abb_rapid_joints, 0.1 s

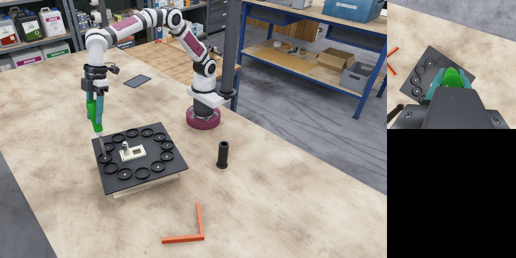R joints -2 32 67 -18 76 -32, 533 27 280, 28 6 -96, 19 -98 -1, 34. Camera 798 796 810, -54 -58 -61, -74 67 1
MoveAbsJ [-1.6,32.0,67.1,-18.4,76.2,-32.0], vmax, fine, tool0;
g_MoveTo 34.2;

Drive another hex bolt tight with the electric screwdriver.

MoveAbsJ [-1.0,32.3,67.7,-18.4,75.4,-31.5], vmax, fine, tool0;
g_MoveTo 24.3;
